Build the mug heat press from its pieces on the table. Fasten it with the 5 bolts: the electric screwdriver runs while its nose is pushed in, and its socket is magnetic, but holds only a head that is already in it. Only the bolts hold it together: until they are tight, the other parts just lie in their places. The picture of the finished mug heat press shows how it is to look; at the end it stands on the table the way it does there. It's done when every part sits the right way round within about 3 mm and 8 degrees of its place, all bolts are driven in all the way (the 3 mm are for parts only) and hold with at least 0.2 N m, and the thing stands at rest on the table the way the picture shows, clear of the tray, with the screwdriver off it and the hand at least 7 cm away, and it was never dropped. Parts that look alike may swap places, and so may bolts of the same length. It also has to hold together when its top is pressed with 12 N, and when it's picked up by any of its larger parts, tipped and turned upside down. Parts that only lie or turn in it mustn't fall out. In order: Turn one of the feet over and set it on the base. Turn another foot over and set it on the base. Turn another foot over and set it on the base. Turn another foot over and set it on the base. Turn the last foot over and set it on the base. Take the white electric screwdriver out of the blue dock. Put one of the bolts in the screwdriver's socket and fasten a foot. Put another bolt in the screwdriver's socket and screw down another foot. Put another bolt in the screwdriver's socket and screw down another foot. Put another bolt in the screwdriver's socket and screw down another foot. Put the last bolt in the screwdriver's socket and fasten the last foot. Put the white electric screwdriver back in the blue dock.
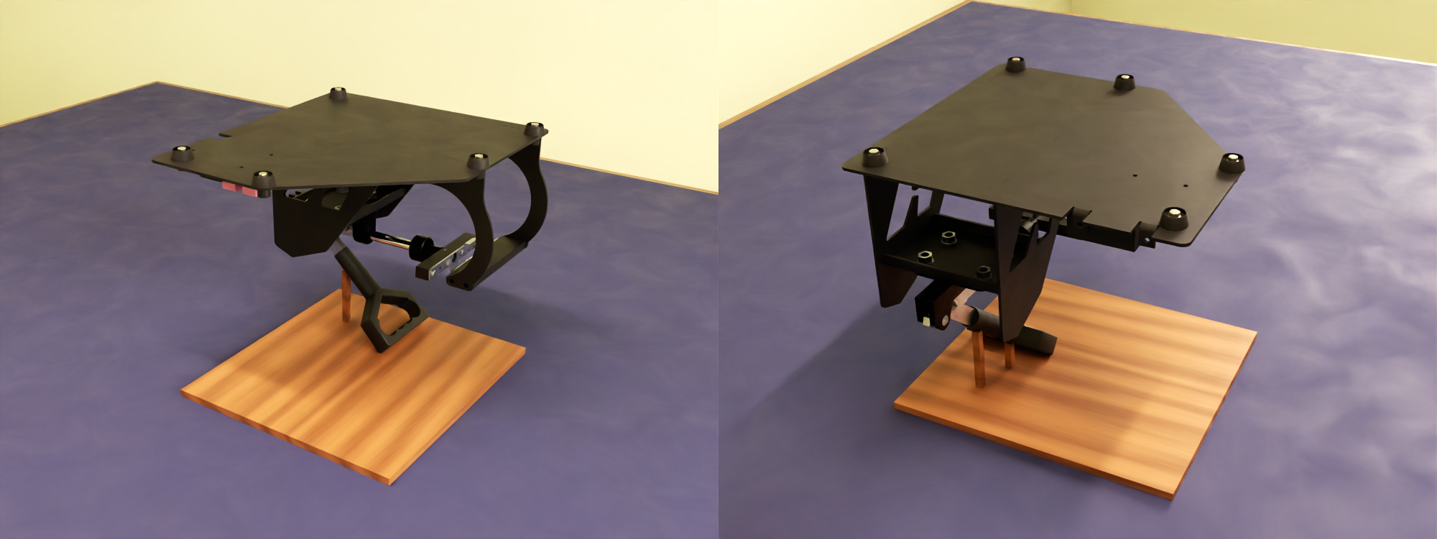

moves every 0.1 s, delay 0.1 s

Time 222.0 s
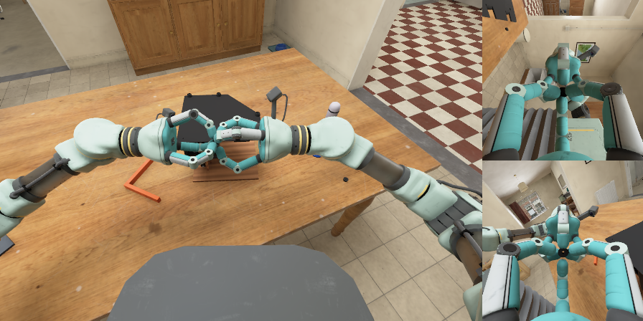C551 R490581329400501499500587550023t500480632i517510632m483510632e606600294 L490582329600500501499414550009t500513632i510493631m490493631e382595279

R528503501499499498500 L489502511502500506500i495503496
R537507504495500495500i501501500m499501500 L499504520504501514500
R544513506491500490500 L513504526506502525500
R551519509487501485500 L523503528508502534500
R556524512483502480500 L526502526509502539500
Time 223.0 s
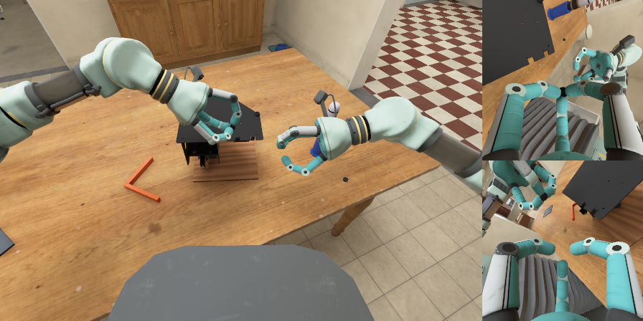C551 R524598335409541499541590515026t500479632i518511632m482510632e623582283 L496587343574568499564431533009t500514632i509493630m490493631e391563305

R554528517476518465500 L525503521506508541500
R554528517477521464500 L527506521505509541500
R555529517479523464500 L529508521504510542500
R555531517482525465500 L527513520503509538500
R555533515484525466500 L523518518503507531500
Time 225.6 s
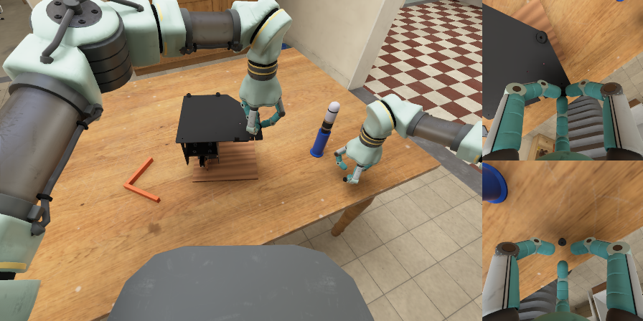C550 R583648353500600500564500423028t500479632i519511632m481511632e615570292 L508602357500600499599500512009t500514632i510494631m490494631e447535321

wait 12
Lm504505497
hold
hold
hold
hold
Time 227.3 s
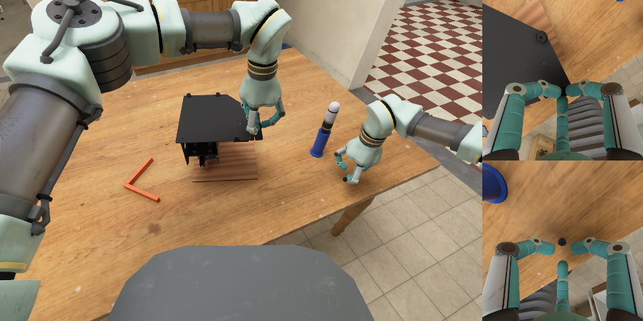C550 R583648353500600500564500423028t500479632i519511632m481511632e615570292 L508602357500600499599500512008t500514632i510494631m490494631e447535321

Lm503505496
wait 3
Li498503498
hold
L499500498
L498502498
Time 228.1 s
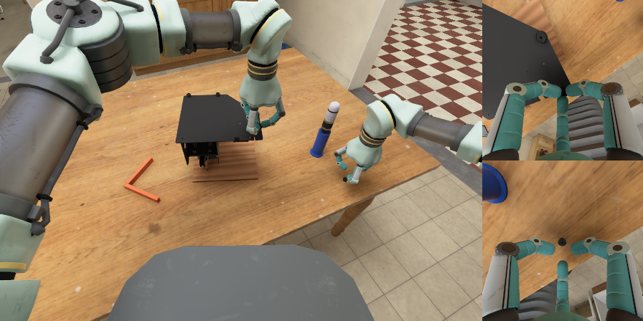C550 R583648353500600500564500423028t500479632i519511632m481511632e615570292 L508602357500600499599500512008t500514632i510495631m490494631e447535321

L498503499
L498504499
L498504499
L498505498
L498505498
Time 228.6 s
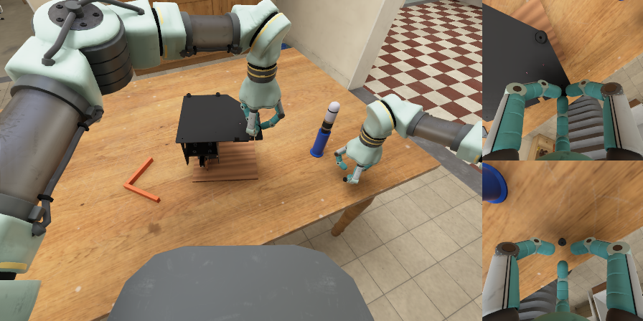C550 R583648353500600500564500423028t500479632i519511632m481511632e615570292 L507604357500600499599500512008t500514632i510495631m490494631e447536321

L498504498
L498504498
L498504498
L498505498
L498505498
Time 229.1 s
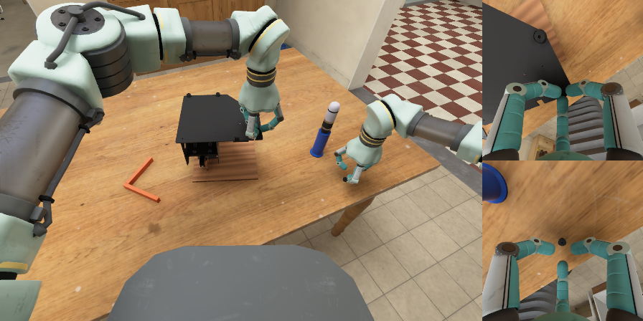C550 R583648353500600500564500423028t500479632i519511632m481511632e615570292 L507606356500600499599500512008t500514632i510495631m490494631e446537321

L498504498
L499503498
L499502498m503505497
L500501498i498503499
L499499499
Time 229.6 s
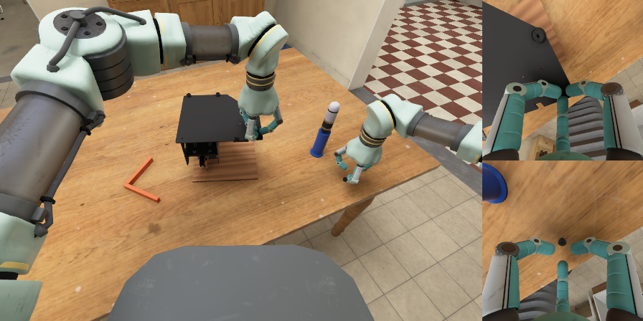C550 R583648353500600500564500423028t500479632i519511632m481511632e615570292 L507608356500600499599500512008t500514632i510495630m490494631e446538321

hold
Lt500494496
hold
L499499498
hold
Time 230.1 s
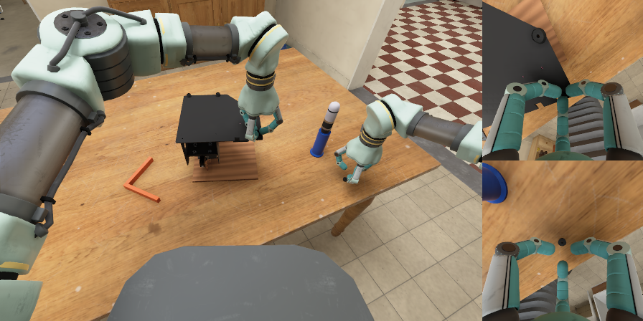C551 R586646355500600500565500424028t500479632i519511632m481511632e618568294 L510606357500600499599500513008t500514632i510495631m490494631e449536322

hold
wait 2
Li499502499
Lt500495496m502504497
Lt500498499i499501500m501502499
L500499499t500501500i501500500m499500500
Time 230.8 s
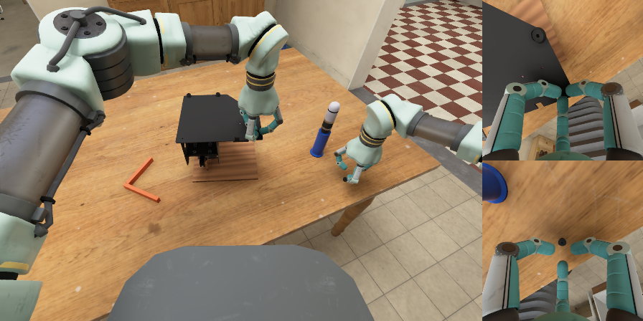C550 R583648353500600500564500423028t500479632i519511632m481511632e615570292 L507608356500600499599500512008t500514632i510495631m490494631e446538321

L499498498t500502500i502499500m498499500
Lt500501500i501500500m499500500
Lt500501500i501499500m499499500
L499497499t500504500i503498500m497498500
Li504498500m496498500
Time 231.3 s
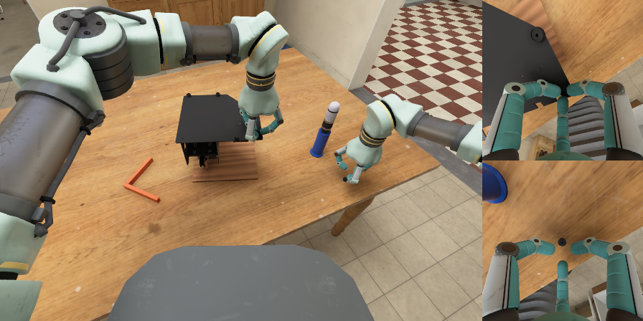C550 R583648353500600500564500423028t500479632i519511632m481511632e615570292 L507608356500600499599500512012t500516632i511494631m489494631e446538321

Li505497501m496497501
Lm497498501
Li503498501m497498501
Li502499501m498499501
Li501499501
hold
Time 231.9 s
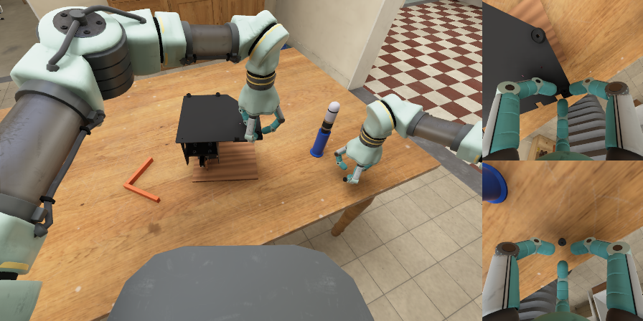C550 R583648353500600500564500423028t500479632i519511632m481511632e615570292 L507607356500600499599500512023t500520632i517490632m483490632e446538321

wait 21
L498499499
L498500499
L498502499
L498503498t500499500i499500500m501500500
Lt500497499i497502498m503502498
Lt500495498i494504497m506504497
Lt500495497i493504496m507504496
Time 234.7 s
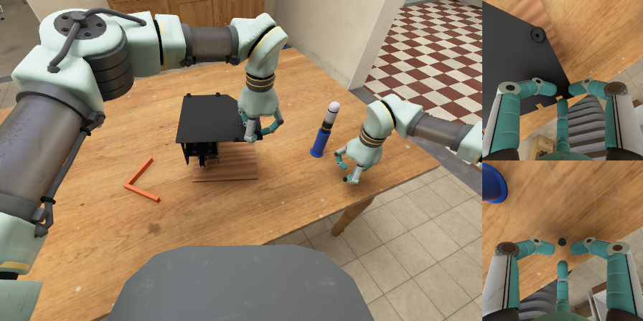C550 R583648353500600500564500423028t500479632i519511632m481511632e615570292 L507608356500600499599500512020t500518632i515491631m485491631e446539322

Lt500497499i496502499m503502499
L499499498t500497500i497502499m503502499
L499500498t500499501i499501501m501500501
Lt500498499i497502499m503501499
L499501498t500498499
Lt500497499m503502499
Lt500498499i498501499m502501499
Lt500499500i499500500m501500500
L499500498t500501500i501499500m499499500
L499499498t500503500i502499500m498499500
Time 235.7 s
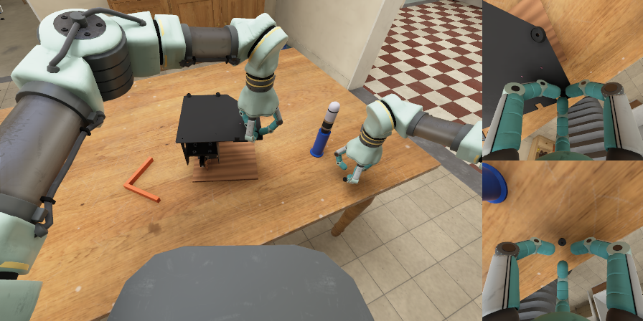C551 R586646355500600500565500424028t500479632i519511632m481511632e618568294 L509607357500600500599500513010t500514631i511494630m489494630e449537322

Lt500504500i503498500m497498500
hold
L499497499t500502501i503498502m497498502
Lt500502501i503498502m497498502
Lt500502501i503498502m497498502
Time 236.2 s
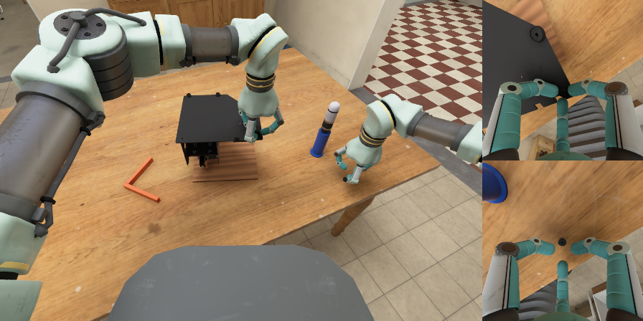C550 R583648353500600500564500423028t500479632i519511632m481511632e615570292 L507608356500600499599500512018t500518631i514492631m486492631e446539321

Lt500501501
Lm498499501
Li501500501m499500501
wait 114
L498498499
L499497499
L499492499
L499488498
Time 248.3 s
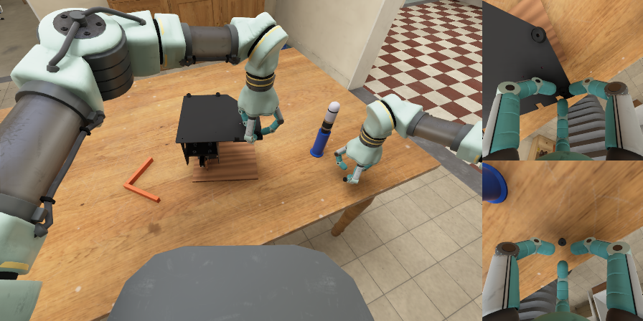C550 R583648353500600500564500423028t500479632i519511632m481511632e615570292 L507608356500600499599500512023t500520632i517490633m483490633e446538321

L494482495
L486478492500499500500
L475475488500496500500
L464475484500494500500
L453478479500491500500
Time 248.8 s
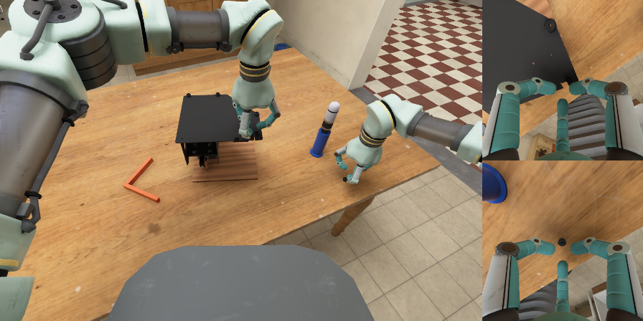C551 R585646354500600500565500424028t500479632i519511632m481511632e618568294 L505599355500600499599500515023t500520632i517490633m483490633e444532321

L444480476500489500500
L439481473500487500500
L437481471500486500500
L438481471499485500500
L439482471499485500500
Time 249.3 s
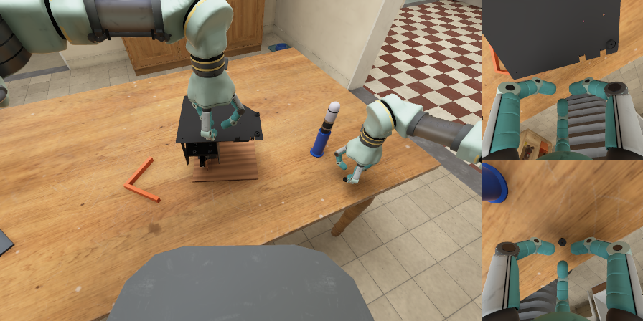C550 R583648353500600500564500423028t500479632i519511632m481511632e615570292 L479593345501600500595499530023t500520632i517490633m483490633e418527316

L440482471499485500500
L440482470499486501500
L443483471499488501500
L447484473500490501500
L458487478500493500500
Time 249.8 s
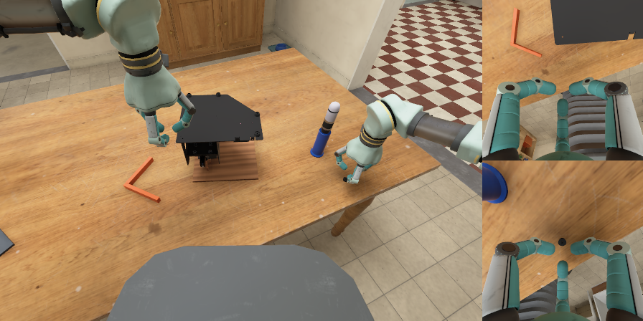C550 R583648353500600500564500423028t500479632i519511632m481511632e616570292 L455586334500600500587500548023t500520632i517490633m483490633e394523304

L470490484500495500500
L483494490
hold
hold
hold
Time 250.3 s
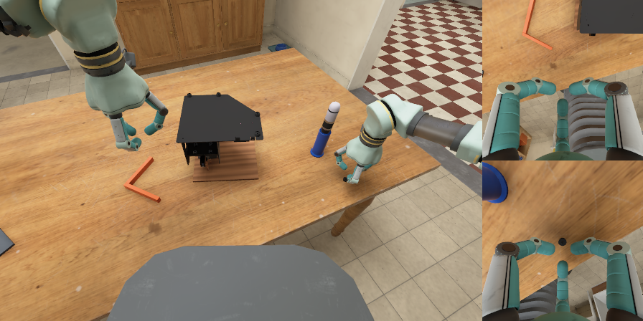C551 R586646355500600500565500424028t500479632i519511632m481511632e619568295 L449581329501600500584500554023t500520632i517490633m483490633e387521295

hold
L499499498
hold
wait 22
R500501499
R500503499
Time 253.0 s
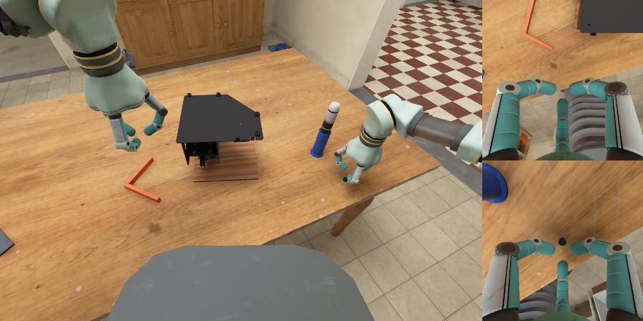C550 R583648353500600500564500423028t500479632i519511632m481511632e616570292 L445583329500600500585500553023t500520632i517490633m483490633e383522295

R500504498
R499504498
R499505498
R499505498
R499506499
